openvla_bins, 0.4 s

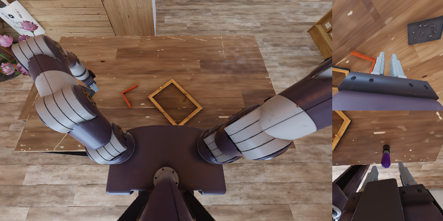R 429 28 601, 0 37 93, 99 -14 6, 60. L -427 -136 784, 1 37 93, -72 -64 26, 20. Base. Head 0 68. Camera 827, 0 -38 -93

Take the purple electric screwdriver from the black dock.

127 130 133 128 128 128 161 128 128 128 128 128 128 54 128 128 128 128 128
